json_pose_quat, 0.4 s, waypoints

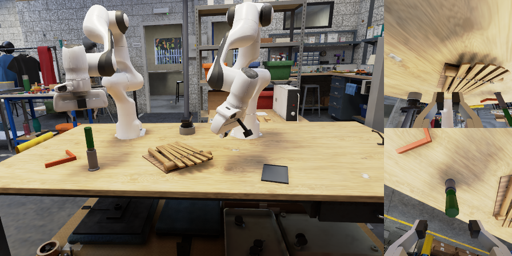R 536 -357 231, 0 -1 -100, -53 85 -1, 63. L 469 221 134, -23 -33 -92, 82 -57 0, 12. Camera 1460 198 436, -96 -11 -26, -10 99 -4
{"right": {"position": [0.536, -0.357, 0.231], "rotation": [0.000, 0.273, -0.962, 0.003], "gripper": 0.063}, "left": {"position": [0.469, 0.221, 0.134], "rotation": [0.094, 0.867, 0.454, -0.182], "gripper": 0.012}}

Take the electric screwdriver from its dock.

{"right": {"position": [0.539, -0.344, 0.220], "rotation": [-0.004, 0.269, -0.963, 0.003], "gripper": 0.046}, "left": {"position": [0.490, 0.314, 0.156], "rotation": [0.053, 0.880, 0.461, -0.106], "gripper": 0.052}}
